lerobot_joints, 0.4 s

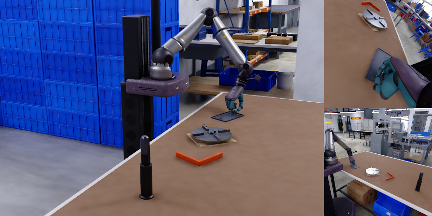R joints -57 56 -41 103 11 53 133, 444 84 14, 13 3 -99, -42 -90 -9, 0, tips 18 37 106, 19 57 108, 6 43 74, -10 40 66, -21 39 60. Torso joints 632. Base. Camera 1054 -1987 682, -43 86 -29, 89 45 -1
{"j1.pos": -56.6, "j2.pos": 55.6, "j3.pos": -41.1, "j4.pos": 103.1, "j5.pos": 10.6, "j6.pos": 52.8, "j7.pos": 132.8, "grip.pos": 0, "thumb_x.pos": 17.8, "thumb_y.pos": 36.6, "thumb_z.pos": 106.1, "index_x.pos": 18.7, "index_y.pos": 57.4, "index_z.pos": 107.6, "middle_x.pos": 6.4, "middle_y.pos": 43.3, "middle_z.pos": 74.5, "ring_x.pos": -10.1, "ring_y.pos": 40.3, "ring_z.pos": 66.0, "little_x.pos": -21.0, "little_y.pos": 39.0, "little_z.pos": 59.7, "t1.pos": 631.8, "forward.pos": 0.0, "left.pos": 0.0, "turn_left.pos": 0.0}

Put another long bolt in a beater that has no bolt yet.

{"j1.pos": -55.1, "j2.pos": 57.1, "j3.pos": -40.4, "j4.pos": 103.4, "j5.pos": 11.0, "j6.pos": 50.5, "j7.pos": 131.9, "grip.pos": 0, "thumb_x.pos": 17.8, "thumb_y.pos": 36.7, "thumb_z.pos": 106.1, "index_x.pos": 18.4, "index_y.pos": 58.1, "index_z.pos": 108.4, "middle_x.pos": 6.3, "middle_y.pos": 43.4, "middle_z.pos": 74.0, "ring_x.pos": -10.1, "ring_y.pos": 40.2, "ring_z.pos": 66.1, "little_x.pos": -20.9, "little_y.pos": 39.2, "little_z.pos": 58.9, "t1.pos": 631.8, "forward.pos": 0.1, "left.pos": -0.1, "turn_left.pos": 0.0}
